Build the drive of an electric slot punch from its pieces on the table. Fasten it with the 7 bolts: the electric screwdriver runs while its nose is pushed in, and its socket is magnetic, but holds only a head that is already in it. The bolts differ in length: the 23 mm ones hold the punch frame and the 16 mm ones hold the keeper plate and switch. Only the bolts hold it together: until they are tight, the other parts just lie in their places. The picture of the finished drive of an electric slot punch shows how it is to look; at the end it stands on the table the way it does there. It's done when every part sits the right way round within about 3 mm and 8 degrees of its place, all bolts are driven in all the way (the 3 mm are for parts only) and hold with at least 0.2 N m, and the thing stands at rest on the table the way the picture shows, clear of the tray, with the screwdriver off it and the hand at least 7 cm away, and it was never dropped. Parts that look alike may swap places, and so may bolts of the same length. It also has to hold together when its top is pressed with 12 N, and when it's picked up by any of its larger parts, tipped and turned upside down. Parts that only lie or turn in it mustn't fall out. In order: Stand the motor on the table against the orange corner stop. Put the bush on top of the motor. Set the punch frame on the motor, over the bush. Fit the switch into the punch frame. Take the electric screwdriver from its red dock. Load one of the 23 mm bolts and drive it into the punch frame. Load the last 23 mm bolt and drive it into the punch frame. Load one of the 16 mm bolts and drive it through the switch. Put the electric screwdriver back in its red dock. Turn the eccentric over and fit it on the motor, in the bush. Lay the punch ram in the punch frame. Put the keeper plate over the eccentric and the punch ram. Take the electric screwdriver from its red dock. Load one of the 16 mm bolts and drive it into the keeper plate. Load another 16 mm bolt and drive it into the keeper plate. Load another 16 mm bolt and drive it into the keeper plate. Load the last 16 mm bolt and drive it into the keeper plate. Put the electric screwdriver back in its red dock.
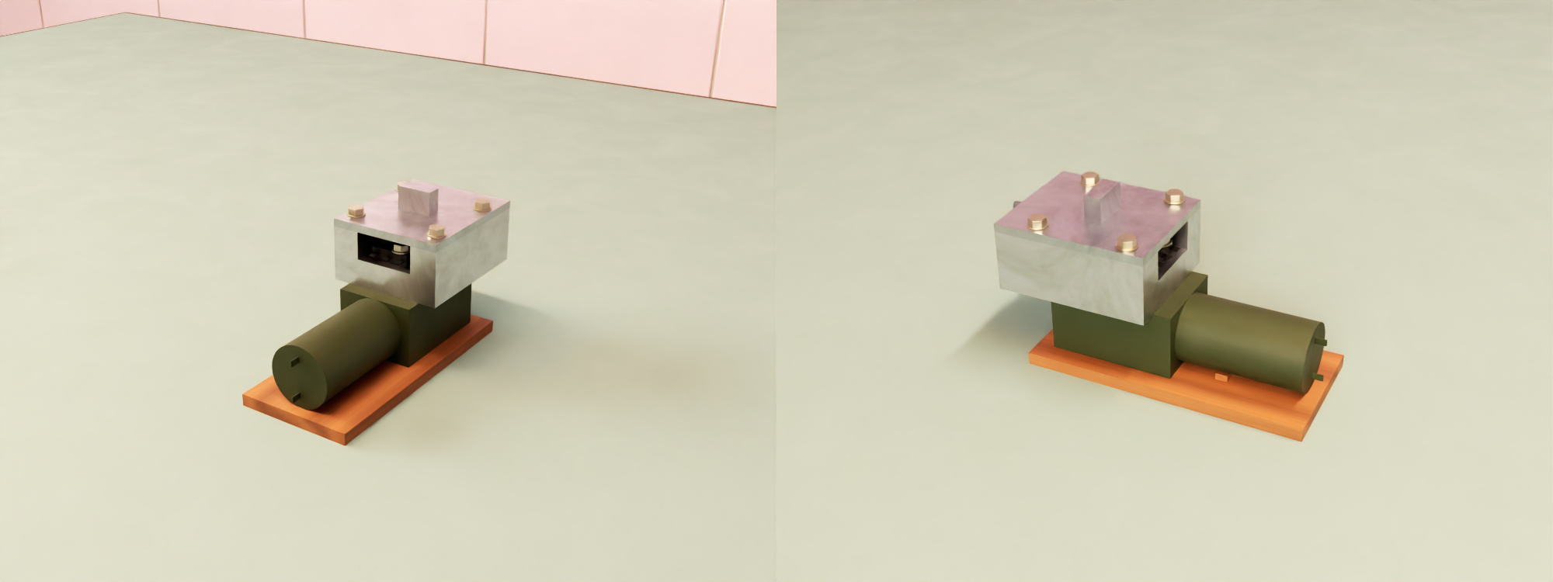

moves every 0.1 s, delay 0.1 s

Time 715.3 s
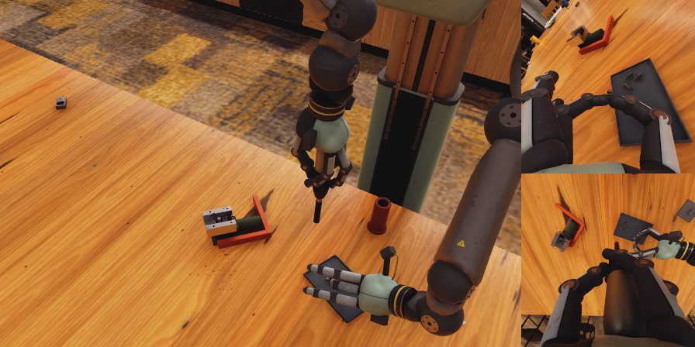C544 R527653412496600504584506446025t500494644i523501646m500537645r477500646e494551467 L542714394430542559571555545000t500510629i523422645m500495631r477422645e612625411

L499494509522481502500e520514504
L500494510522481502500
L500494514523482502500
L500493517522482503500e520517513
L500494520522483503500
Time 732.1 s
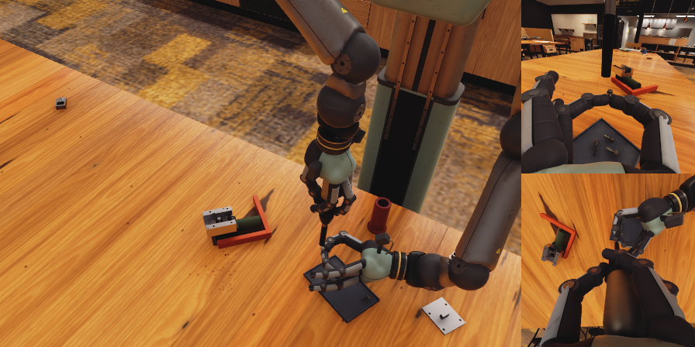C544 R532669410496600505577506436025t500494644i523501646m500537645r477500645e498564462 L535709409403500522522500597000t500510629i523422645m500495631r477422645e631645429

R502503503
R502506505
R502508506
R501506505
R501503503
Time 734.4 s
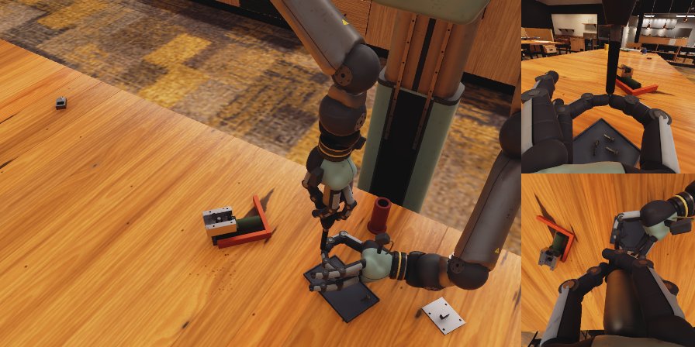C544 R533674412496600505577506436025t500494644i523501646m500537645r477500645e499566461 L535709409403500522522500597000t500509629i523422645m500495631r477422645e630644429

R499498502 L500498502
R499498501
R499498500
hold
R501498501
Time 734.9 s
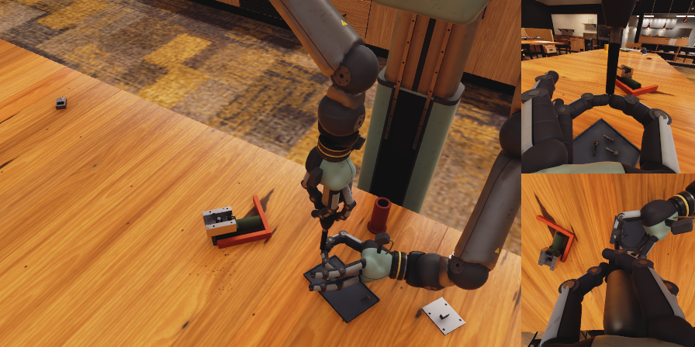C544 R532675412496600505577506436026t500494644i523501646m500537645r477500645e499566461 L535709409403500522522500597000t500509629i523422645m500495631r477422645e630644429

R501499502
R501500502
hold
R500500501
R500500501
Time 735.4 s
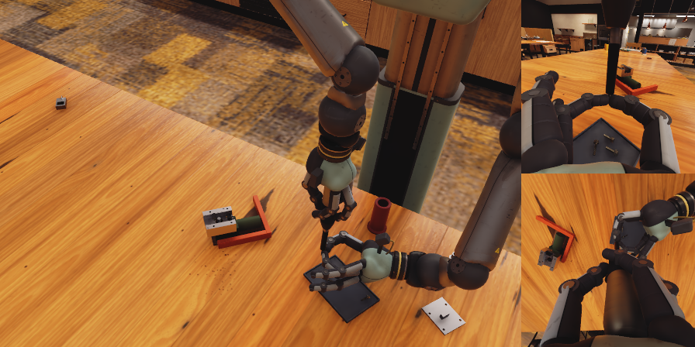C544 R533675412496600505577506436025t500494644i523501646m500537645r477500645e499567461 L535709409403500522522500597000t500509629i523422645m500495631r477422645e630644429

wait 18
Rr500501501
hold
hold
hold
Rr500499500
hold
Lt500492495i500497499m500513491r500498499
Lt500488492m500519485r500497499
R500498501 Lt500493495i500499499m500512492r500499499
Lt500499500i500502501m500501500r500501500
Lt500501500m500499500r500502501
hold
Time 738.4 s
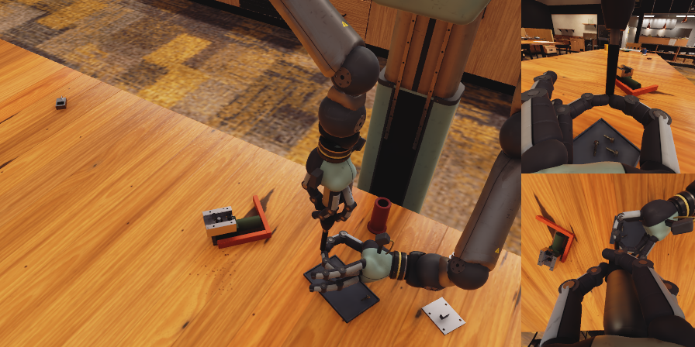C544 R533675411496600505577506436025t500494644i523501646m500537645r477500646e499567461 L535709409403500522522500597000t500509629i523421644m500494631r477421644e630644429

Lt500502500m500498500
Lt500502500
Lt500505500m500496500
Lt500504500
Lt500502500i500499499r500499499
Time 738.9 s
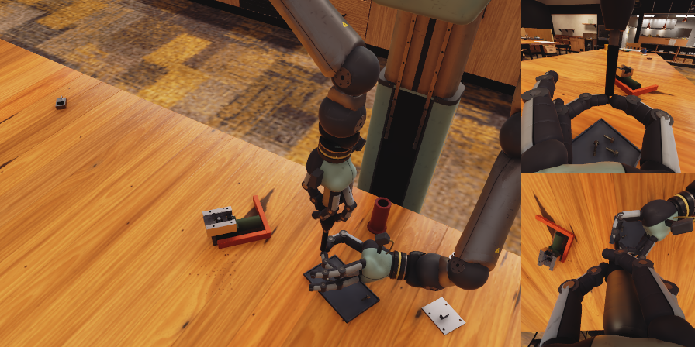C544 R533675411496600505577506436026t500494644i523501646m500537645r477500646e499567461 L535709409403500522522500597005t500513629i523422645m500491631r477422645e630644429

Li500487493m500498500r500487493
Rr500499499 Lt500501500i500481489m500497500r500486492
Lt500503500i500484490m500495500r500486492
Li500487491r500486490
Li500492493r500489492
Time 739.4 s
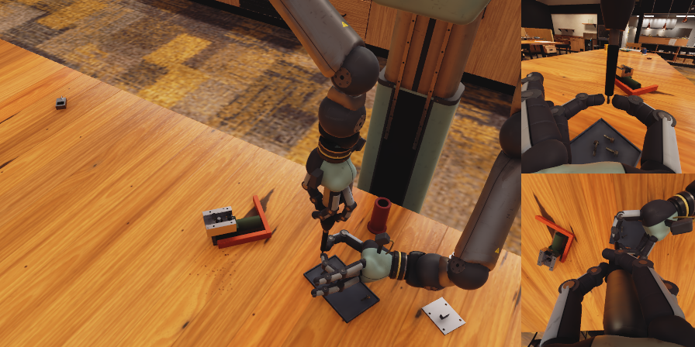C544 R533675411496600505577506436026t500494644i523501646m500537645r477500646e499567461 L535709409403500522522500597012t500516629i523404635m500486631r477406636e630644429

Li500494495r500492494
Li500497498r500496497
hold
Lr500499499
hold
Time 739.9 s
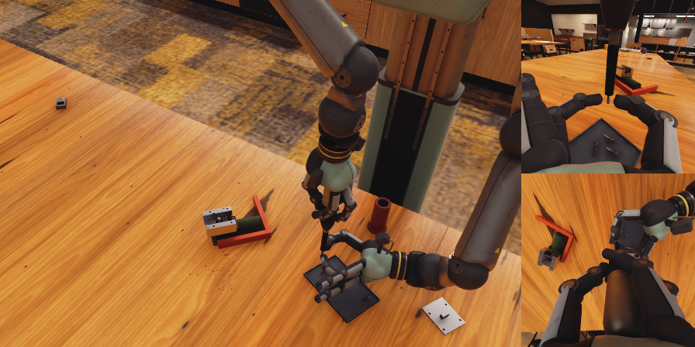C544 R533675411496600505577506436026t500494644i523501646m500537645r477500646e499567461 L535709409403500522522500597014t500517629i523399630m500485631r477398629e630644429

hold
hold
Lr500498498
hold
hold
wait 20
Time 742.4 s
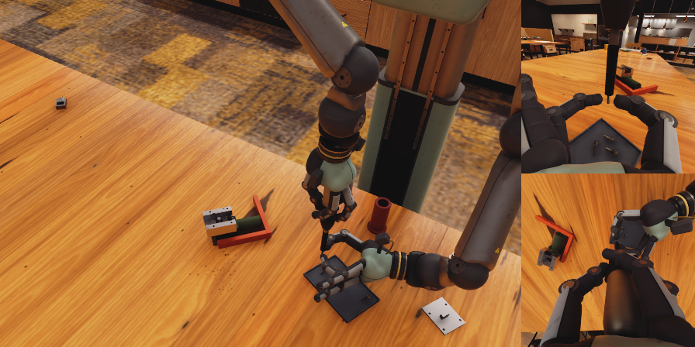C544 R533675411496600505577506436026t500494644i523501646m500537645r477500646e499567461 L535709409403500522522500597014t500517629i523398629m500485631r477399631e630644429

hold
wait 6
L501498502
R500496501 L503499501
R499493502 L507499501
R498490503 L511497499
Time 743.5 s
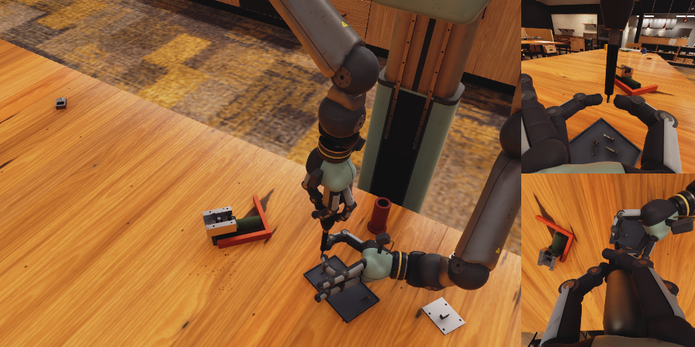C544 R533674411496600505577506436026t500494644i523501646m500537645r477500646e499566461 L536709409403500522522500597014t500517629i523398629m500485631r477399631e631644429

R494489506 L515494499t500501500m500499500e516506503
R488489511 L519488497
R480492516 L522481497
R472495520e477492517 L524473496
R464499525 L526468496
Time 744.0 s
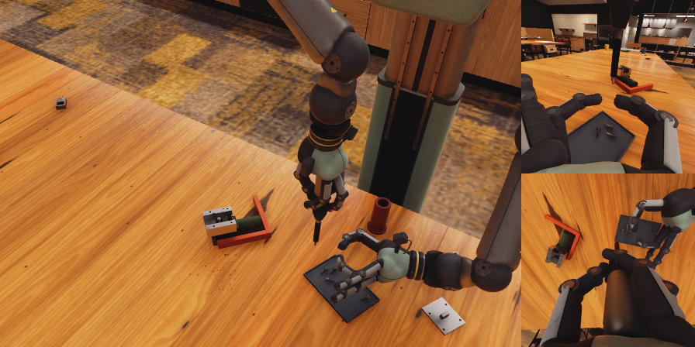C544 R526670416496600505577506436026t500494644i523501646m500537645r477500646e490562467 L546703406403500522522500597016t500518629i523398629m500484631r477399631e646649436

R459501528 L526465496e538502517
R458502528 L522466497
R457502528 L518471497
R457503527e475497529 L514478498
R458503527 L509485499e511497501
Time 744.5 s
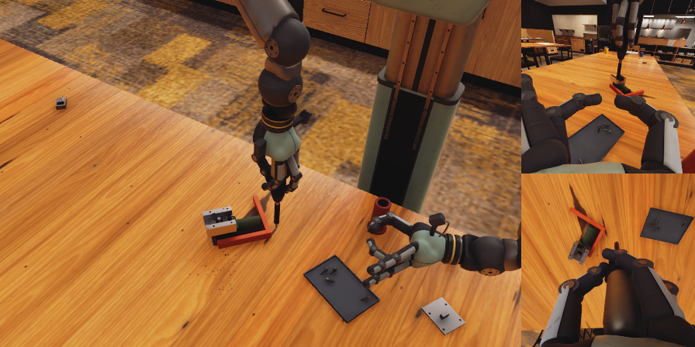C544 R503672430496600505577506436026t500494644i523501646m500537645r477500646e474561483 L558687404403501522522500597016t500518629i523398629m500484631r477399631e662649444

R460504527 L505491500
R465504526 L502496501
R471504521
R477505516e492500514
R484505510
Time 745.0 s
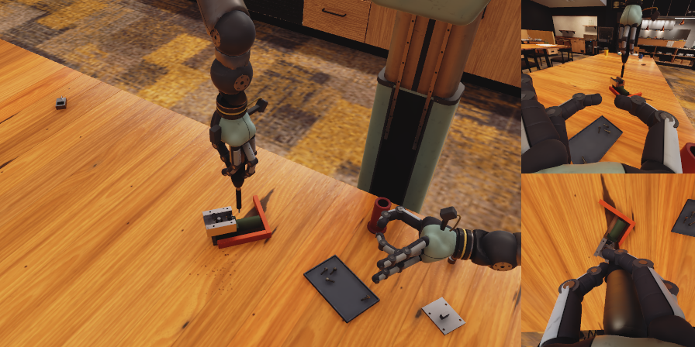C544 R484675443497600505577506436026t500494644i523501646m500537645r477500646e465561497 L560684404403500522522500597016t500518629i523398629m500484631r477399631e664648444

R491503505i500499499
R498502502
hold
R501499501
hold
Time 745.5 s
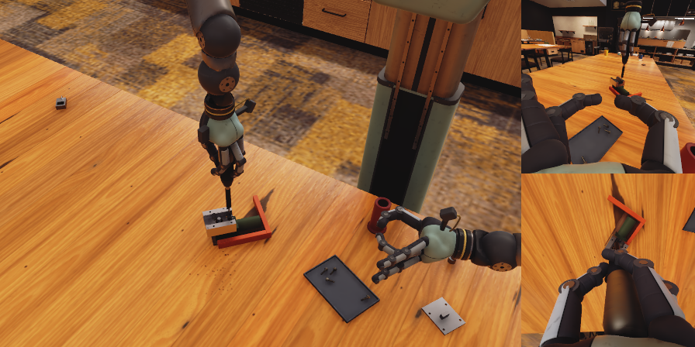C544 R480677445496600505577506436026t500494644i523500645m500537645r477500646e464562498 L560684403403500522522500597016t500518629i523398629m500484631r477399631e664648444

hold
hold
hold
Ri500500501
hold
hold
Ri500499499
hold
hold
Rt500517491
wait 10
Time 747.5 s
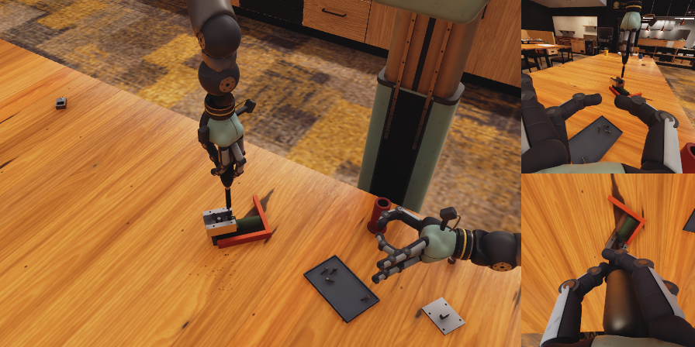C544 R480677445496600505577506436026t500494644i523501646m500537645r477500646e464562498 L560684403403500522522500597016t500518629i523398629m500484631r477399631e664648444

hold
hold
hold
hold
hold
hold
Ri500500501
hold
hold
Ri500499499
Rt500518490
hold
hold
Rm500475494
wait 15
